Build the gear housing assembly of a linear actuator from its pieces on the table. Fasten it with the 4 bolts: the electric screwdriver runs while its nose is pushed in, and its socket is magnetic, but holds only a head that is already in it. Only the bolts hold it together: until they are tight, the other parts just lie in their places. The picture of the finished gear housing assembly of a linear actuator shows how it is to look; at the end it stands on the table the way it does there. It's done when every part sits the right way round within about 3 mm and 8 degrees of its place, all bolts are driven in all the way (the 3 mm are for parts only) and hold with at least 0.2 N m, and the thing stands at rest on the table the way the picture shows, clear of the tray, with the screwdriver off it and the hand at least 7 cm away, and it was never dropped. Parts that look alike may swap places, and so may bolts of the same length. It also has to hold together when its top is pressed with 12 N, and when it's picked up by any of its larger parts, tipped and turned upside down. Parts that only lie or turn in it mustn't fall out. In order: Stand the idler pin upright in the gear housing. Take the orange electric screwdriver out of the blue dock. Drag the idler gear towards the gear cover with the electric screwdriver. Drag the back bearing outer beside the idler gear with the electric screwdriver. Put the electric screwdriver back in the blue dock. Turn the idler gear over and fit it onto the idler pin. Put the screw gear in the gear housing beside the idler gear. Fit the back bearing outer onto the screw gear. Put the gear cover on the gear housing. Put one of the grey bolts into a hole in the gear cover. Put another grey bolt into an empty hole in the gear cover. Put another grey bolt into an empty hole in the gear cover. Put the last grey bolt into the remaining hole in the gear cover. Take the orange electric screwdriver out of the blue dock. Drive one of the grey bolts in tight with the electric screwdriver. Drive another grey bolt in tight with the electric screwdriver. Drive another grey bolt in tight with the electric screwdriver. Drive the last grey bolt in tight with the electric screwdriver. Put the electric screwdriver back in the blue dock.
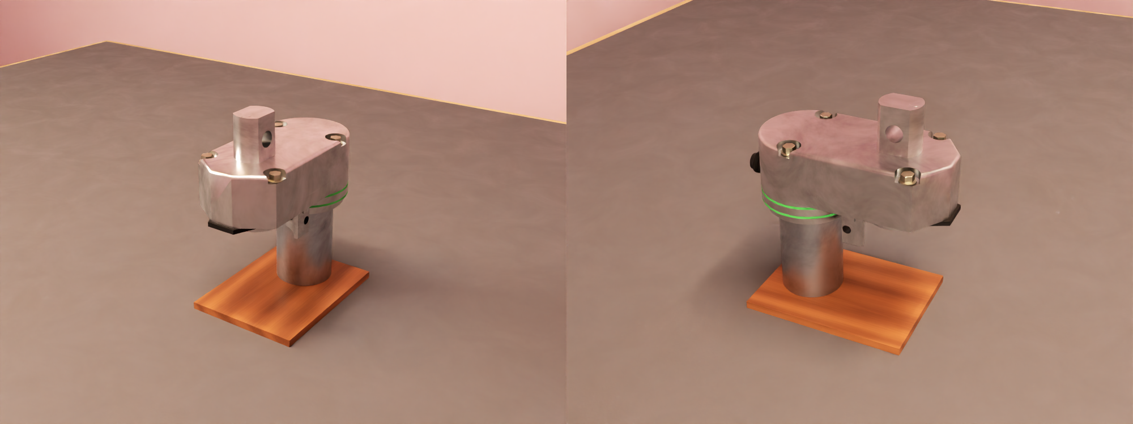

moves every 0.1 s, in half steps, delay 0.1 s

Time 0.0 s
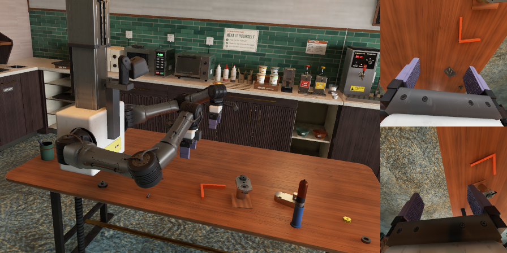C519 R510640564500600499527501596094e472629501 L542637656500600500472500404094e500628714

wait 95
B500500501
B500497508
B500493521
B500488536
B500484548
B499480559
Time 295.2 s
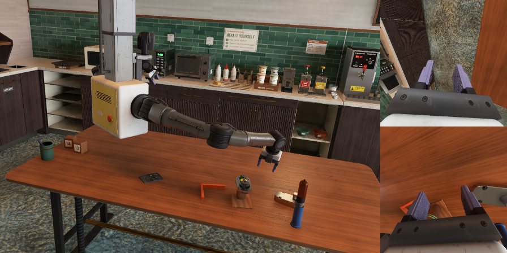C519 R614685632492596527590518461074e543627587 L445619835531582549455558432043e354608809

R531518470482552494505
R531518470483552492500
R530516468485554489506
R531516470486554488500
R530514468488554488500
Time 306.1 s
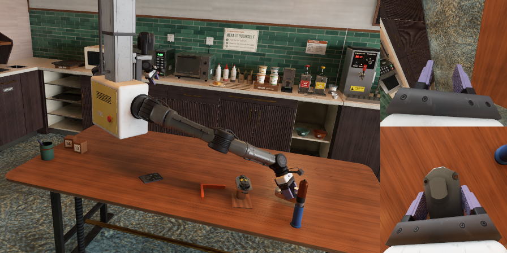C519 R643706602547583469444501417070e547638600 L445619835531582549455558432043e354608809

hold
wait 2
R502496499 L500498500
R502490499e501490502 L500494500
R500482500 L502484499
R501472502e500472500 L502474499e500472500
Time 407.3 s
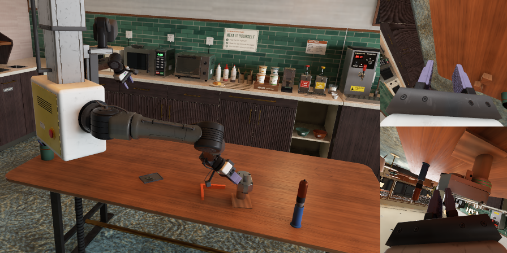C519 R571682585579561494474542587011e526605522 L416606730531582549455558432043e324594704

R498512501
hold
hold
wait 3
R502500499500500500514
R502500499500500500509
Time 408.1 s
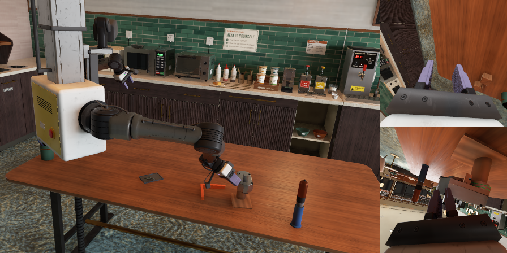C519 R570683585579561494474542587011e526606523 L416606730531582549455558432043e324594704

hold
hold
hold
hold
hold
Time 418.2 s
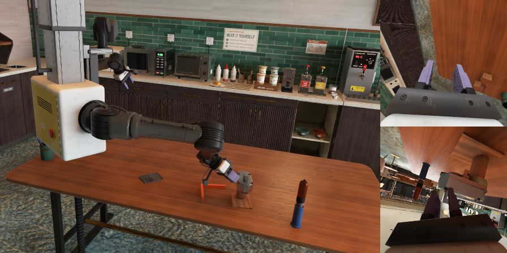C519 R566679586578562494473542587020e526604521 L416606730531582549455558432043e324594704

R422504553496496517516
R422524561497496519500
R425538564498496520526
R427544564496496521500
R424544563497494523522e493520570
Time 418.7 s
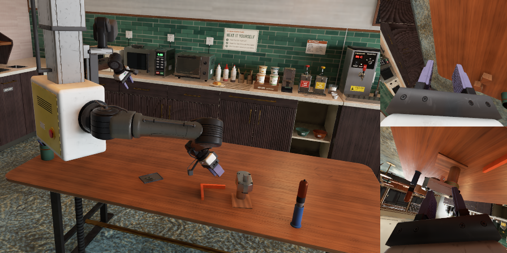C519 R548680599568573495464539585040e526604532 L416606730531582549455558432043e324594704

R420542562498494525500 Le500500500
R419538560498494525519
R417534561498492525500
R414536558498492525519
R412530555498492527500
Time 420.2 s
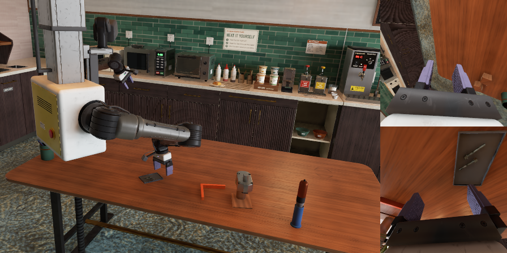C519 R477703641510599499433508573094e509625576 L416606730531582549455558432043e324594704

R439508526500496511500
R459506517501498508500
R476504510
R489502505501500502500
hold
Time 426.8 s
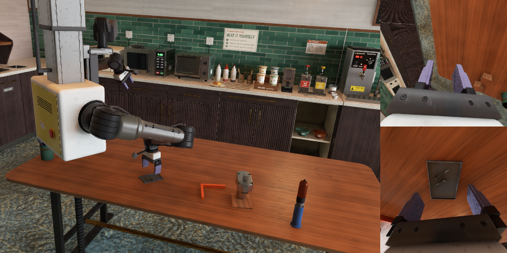C519 R463705648501600499429502571094e502629583 L416606730531582549455558432043e324594704

R507508480484470509460
R508510473479460513460
R508512473478458514460
R508516477480460515460
R505518485488472512460
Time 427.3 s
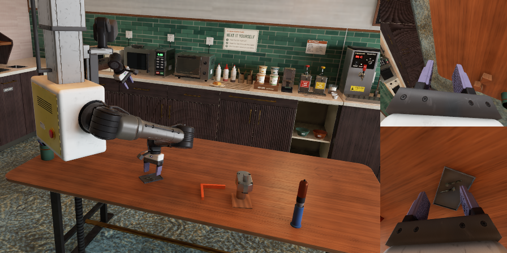C519 R465708642494598482411503545061e502630583 L416606730531582549455558432043e324594704

R503522492493488505460
R501516497498498501460
R500508500500500500461
hold
hold
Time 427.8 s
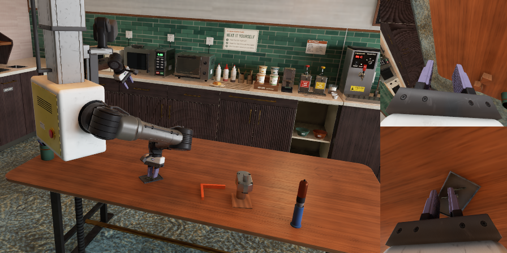C519 R465711640492597477407501537016e501632584 L416606730531582549455558432043e324594704

hold
hold
hold
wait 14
R500504500
R501510502
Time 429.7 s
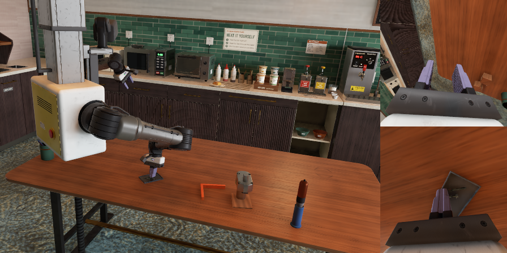C519 R465711640492597477407501537000e501633584 L416606730531582549455558432043e324594704

R499514503
R499516503
R500514500
R502508499
R502504499
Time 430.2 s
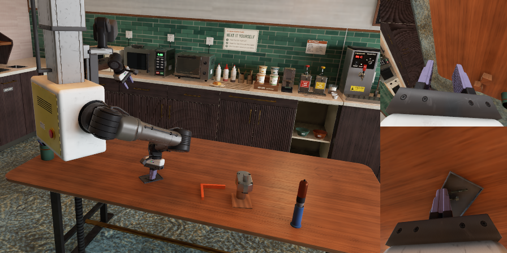C519 R465715641492597477407501537000e499635584 L416606730531582549455558432043e324594704

R500504500
R500506500
hold
hold
hold
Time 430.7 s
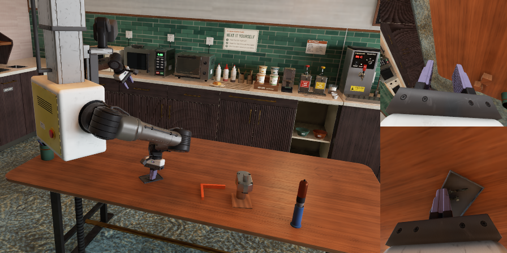C519 R465715641492597477407501537000e499635584 L416606730531582549455558432043e324594704

hold
R499506498
R500506500499502498500
R502506504
R503506507500500500500
R506506508
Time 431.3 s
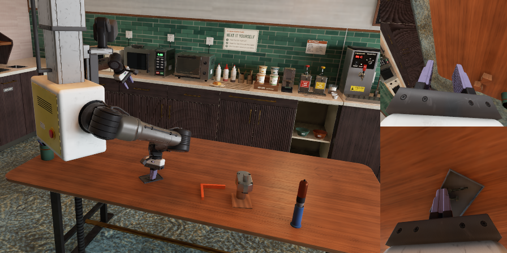C519 R466715642492597478407501538000e499635585 L416606730531582549455558432043e324594704

R504506509
R504506509
R504506509
R504506509
R502506510
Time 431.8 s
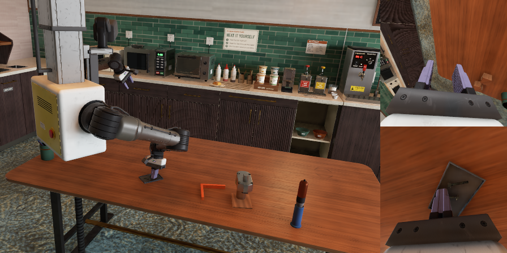C519 R467715645492597478407501538000e497635586 L416606730531582549455558432043e324594704

R501506508
R501506506
hold
hold
R497504499
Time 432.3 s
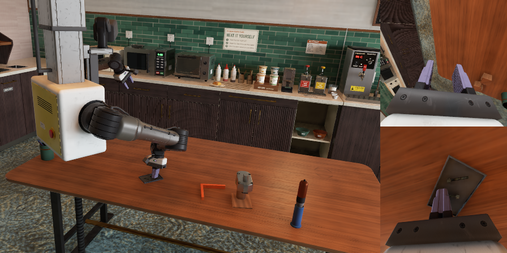C519 R468716647492597478407501538000e496635587 L416606730531582549455558432043e324594704

hold
R497502499
R497498499
R499494498
R500494500
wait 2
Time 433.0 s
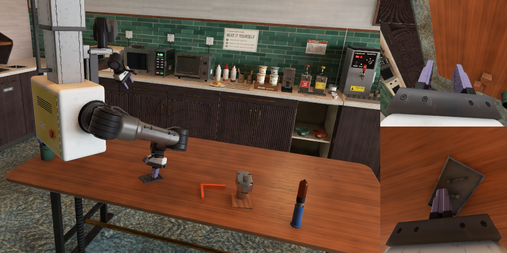C519 R468715647492597478407501538000e496635587 L416606730531582549455558432043e324594704

hold
hold
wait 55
R500490500
R500474500
R500470500502514504500
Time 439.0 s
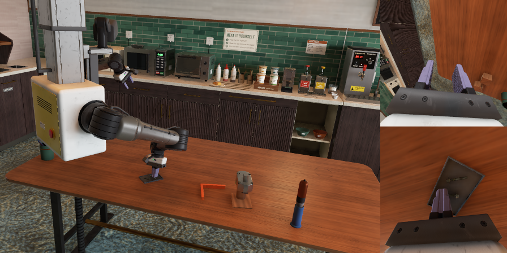C519 R467714647492597478407501538000e496634587 L416606730531582549455558432043e324594704

R496478500507534510514
R491490495509546516508
R491494493508552518511
R489496494504552520500
R489496494503552523516
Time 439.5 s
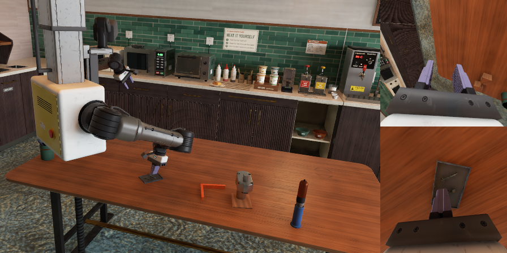C519 R466709646477597487423490563000e502635580 L416606730531582549455558432043e324594704

R489496494503550523500
R491496493499550524511
R490496496498548527500
R490494496496548528503
R491494495493548529500
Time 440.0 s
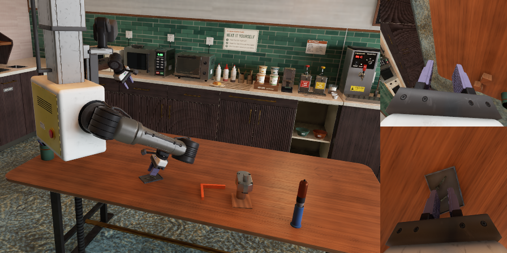C519 R463708644455589504463478590020e507641568 L416606730531582549455558432043e324594704

R491494495492546532500
R491494495491544534500
R490494496491542534500
R491494493489540535500
R491494493485540537500
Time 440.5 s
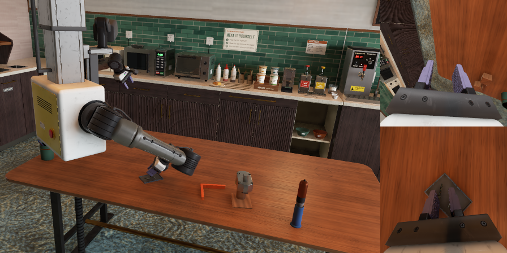C519 R460706643436574520509482598023e507648557 L416606730531582549455558432043e324594704

R491498495484536535500
R492504497487530531500
R496512500492520523500
R497520499
R498516501499502503500
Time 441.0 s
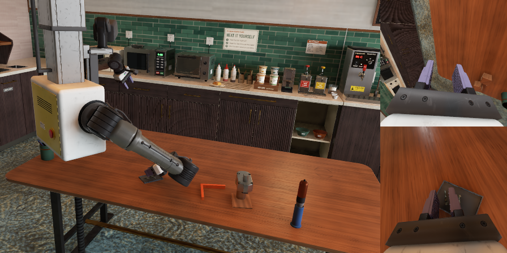C519 R458707642425557533540500591023e505655550 L416606730531582549455558432043e324594704

hold
R502502499
R502502499
hold
hold
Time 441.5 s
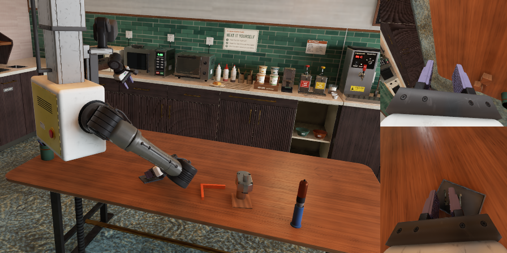C519 R458709642425557533541501591023e504656550 L416606730531582549455558432043e324594704

hold
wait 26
R500502500
R500508500500498500500
R502516499
R502520499500498500500
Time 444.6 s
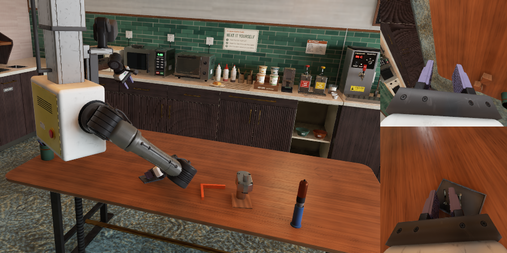C519 R458710642424557533540501591023e504657550 L416606730531582549455558432043e324594704

R500520500
R500512500
hold
hold
R500500500500500500494
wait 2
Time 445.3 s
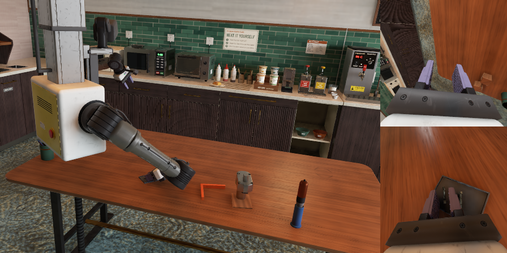C519 R458713642424557532540501592023e502658551 L416606730531582549455558432043e324594704

hold
R500500500500500500494
hold
R500500500500500500496
hold
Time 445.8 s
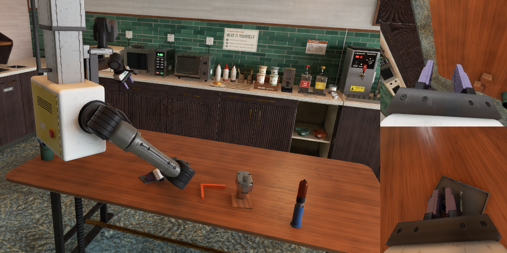C519 R458713642424557532540501592012e502658551 L416606730531582549455558432043e324594704

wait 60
R500498500
R500486500
R501472502
R504454500494504502500
R508442499486512504500
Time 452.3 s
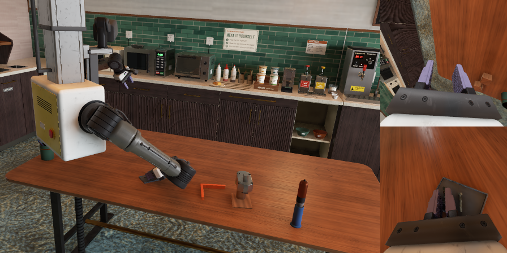C519 R458711642424557532540501592011e503657550 L416606730531582549455558432043e324594704

R517428493476520506500e543446488
R523414488469528509500
R534406483463534509500
R538408482461538510500
R542414480462538512500
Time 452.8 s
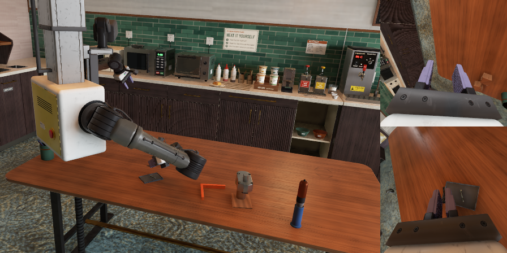C519 R463691640428560534557524579011e514643546 L416606730531582549455558432043e324594704

R543418479462540512500
R546424480462540512500
R550428479462540512500
R553438477462542514500
R559446475464542513500
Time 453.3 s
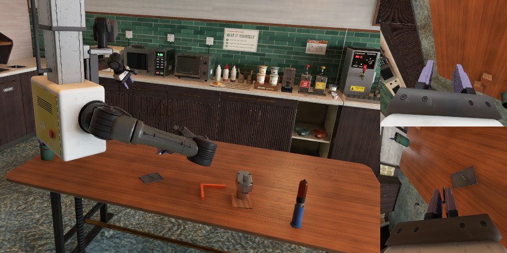C519 R475669634435566537575552540011e523624538 L416606730531582549455558432043e324594704

R563454473466542512500e514446461
R565460470466544512500
R569468468467544514500
R571474468469544513500
R571480468471546513500
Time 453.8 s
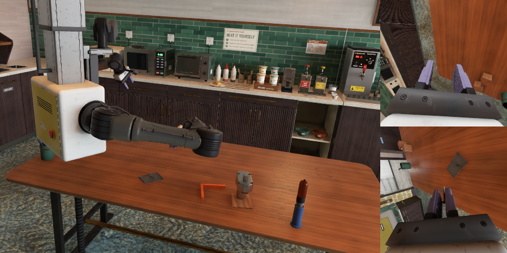C519 R492657627442571540574566490011e526611528 L416606730531582549455558432043e324594704

R571484468471546513500
R573488467471546514500
R573490467471546514500e498474470
R575494466473548514500
R574498469474548515500
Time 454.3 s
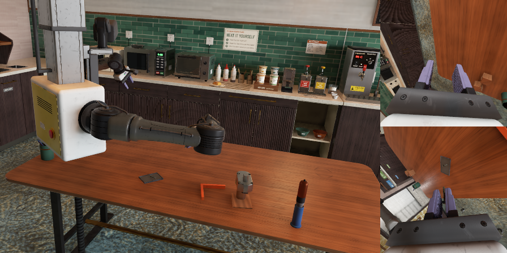C519 R511653618450575543551566444011e526605518 L416606730531582549455558432043e324593704

R573502467474548515500
R575500466476548515500
R577502465478548514500
R575502466478550514500
R577502465480550515500
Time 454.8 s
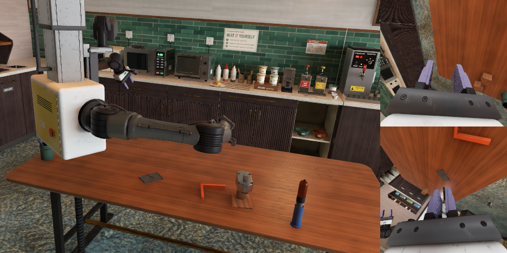C519 R531653610459579546511554416011e525601512 L416606730531582549455558432043e324593704

R577504465480550515500
R578506465480550515500e499488494
R578504465482552514500
R578506463483552516500
R578508463485552515500
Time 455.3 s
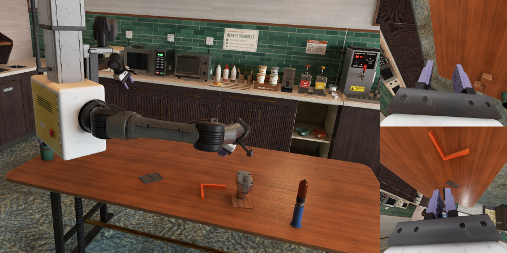C519 R551654601470583548464536414011e525599509 L416606730531582549455558432043e324593704

R580512464485552515500
R582514463487552514500
R582522463487552516500
R580530464489552515500
R573544467489552515500
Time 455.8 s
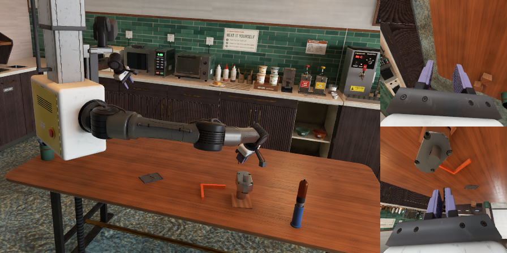C519 R573657591480585548423517438011e525600512 L416606730531582549455558432043e324593704

R563558473491550515500
R542564482494542511500
R522560491495530509500
R509546496497518503500
R504532500498508501500
